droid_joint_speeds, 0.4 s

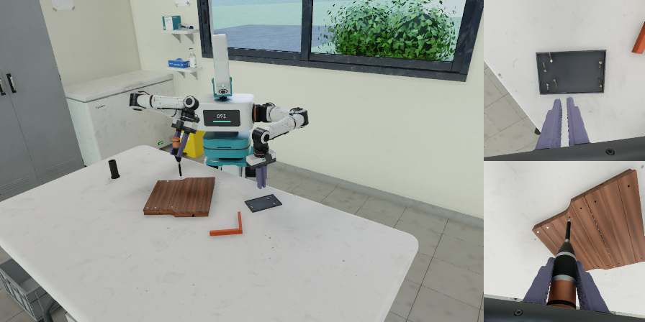R joints 121 35 -95 119 -91 102 -69, 449 -174 188, 46 -27 -84, 50 87 0, 36. L joints 104 38 -101 75 -75 95 73, 529 249 72, -10 -1 -100, 59 -81 -4, 10. Torso joints 199. Base. Camera 1914 384 875, -89 -14 -44, -14 99 -4

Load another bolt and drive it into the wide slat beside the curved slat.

[0.00, 0.00, 0.00, 0.00, 0.00, 0.00, 0.00, 1.00, 0.05, 0.01, -0.08, 0.06, -0.12, 0.03, 0.34, 0.92, 0.000, 0.000, 0.000, 0.000]
